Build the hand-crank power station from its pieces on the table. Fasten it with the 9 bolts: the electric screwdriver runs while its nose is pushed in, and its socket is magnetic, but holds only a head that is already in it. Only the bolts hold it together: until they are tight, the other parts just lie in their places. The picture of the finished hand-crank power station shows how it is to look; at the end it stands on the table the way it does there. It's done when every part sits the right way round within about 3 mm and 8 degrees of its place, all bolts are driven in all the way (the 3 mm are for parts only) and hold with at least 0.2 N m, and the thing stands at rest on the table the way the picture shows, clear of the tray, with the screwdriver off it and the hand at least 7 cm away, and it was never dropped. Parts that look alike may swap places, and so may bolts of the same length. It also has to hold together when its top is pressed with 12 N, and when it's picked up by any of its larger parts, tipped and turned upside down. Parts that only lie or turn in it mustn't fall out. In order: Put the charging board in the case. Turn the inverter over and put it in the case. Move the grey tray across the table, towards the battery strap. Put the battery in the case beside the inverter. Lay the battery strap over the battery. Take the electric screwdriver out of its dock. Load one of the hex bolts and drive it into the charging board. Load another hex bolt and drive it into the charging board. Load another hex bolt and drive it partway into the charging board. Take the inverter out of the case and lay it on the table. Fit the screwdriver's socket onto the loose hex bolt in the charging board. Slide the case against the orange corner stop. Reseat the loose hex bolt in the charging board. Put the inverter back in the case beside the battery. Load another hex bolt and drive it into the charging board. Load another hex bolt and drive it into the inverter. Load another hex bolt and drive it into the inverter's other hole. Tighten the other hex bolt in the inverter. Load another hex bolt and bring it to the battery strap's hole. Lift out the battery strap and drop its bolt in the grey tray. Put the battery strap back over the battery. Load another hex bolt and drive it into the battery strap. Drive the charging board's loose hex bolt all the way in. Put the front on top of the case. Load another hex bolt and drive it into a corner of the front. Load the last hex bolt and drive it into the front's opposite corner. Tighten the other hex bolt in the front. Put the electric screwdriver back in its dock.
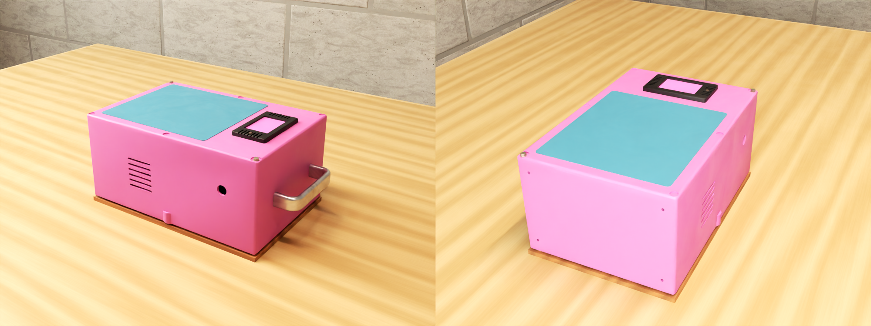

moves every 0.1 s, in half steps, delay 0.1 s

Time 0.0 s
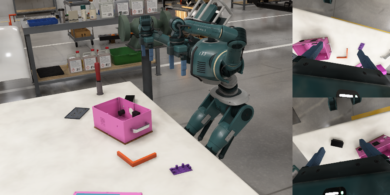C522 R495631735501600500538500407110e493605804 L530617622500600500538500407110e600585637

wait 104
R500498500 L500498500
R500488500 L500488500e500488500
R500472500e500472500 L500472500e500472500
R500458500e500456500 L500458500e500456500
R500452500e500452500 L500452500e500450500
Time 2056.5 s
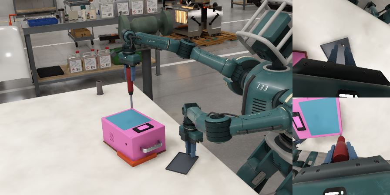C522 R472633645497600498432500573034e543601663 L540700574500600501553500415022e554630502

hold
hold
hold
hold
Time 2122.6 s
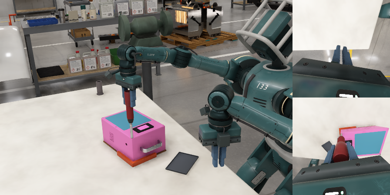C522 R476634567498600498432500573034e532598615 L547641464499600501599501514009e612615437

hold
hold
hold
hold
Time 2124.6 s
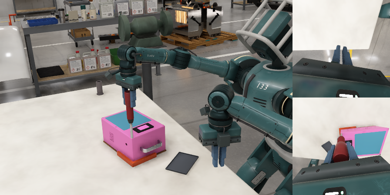C522 R476634567498600498432500573034e532600615 L547641464499600501599501514009e612614437

R502496502
R502498502
hold
hold
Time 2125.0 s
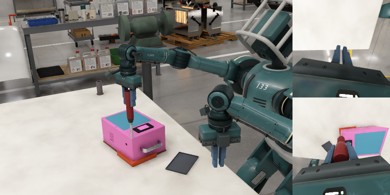C522 R476634567497600497432500573034e532600616 L547641464499600501599501514009e612615437

hold
hold
hold
hold
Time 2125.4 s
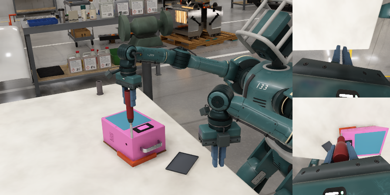C522 R476634567497600497432500573034e532600616 L547641464499600501599501514009e612614437

hold
R502500500
R502504500
R502506500
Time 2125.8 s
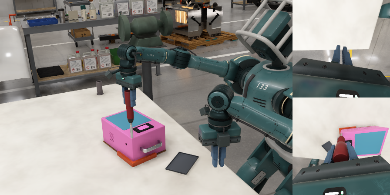C522 R476634567497600497432500573034e532600616 L547641464499600501599501514009e612614437

hold
R500508500
hold
hold
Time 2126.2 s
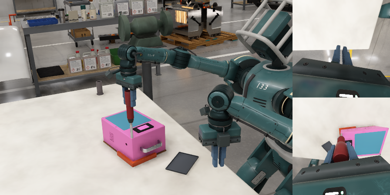C522 R476634567497600497432500573034e532600616 L547641464499600501599501514009e612614437

R500508500
hold
hold
hold
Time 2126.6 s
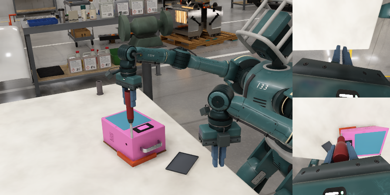C522 R476634567497600497431500573034e532600616 L547641464499600501599501514009e612614437

R500508500
hold
hold
hold
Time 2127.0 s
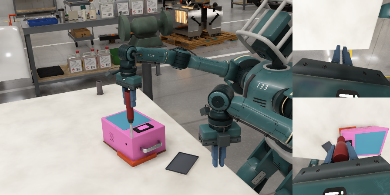C522 R476634567497600498432500573034e532600616 L547641464499600501599501514009e612614437

hold
hold
hold
hold
